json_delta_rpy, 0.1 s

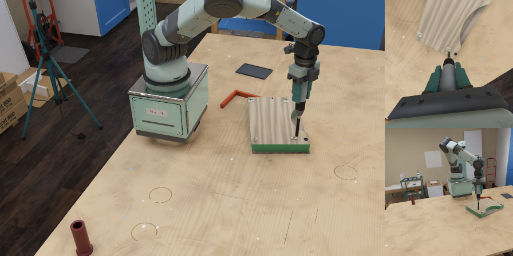R 450 20 983, 0 0 -100, 57 82 0, 32. Camera 557 -1236 1749, -30 76 -58, 94 34 -5

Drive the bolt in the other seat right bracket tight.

{"arm": {"position": {"x": -1.1, "y": 1.0, "z": -1.1}, "grip": 0.24}}
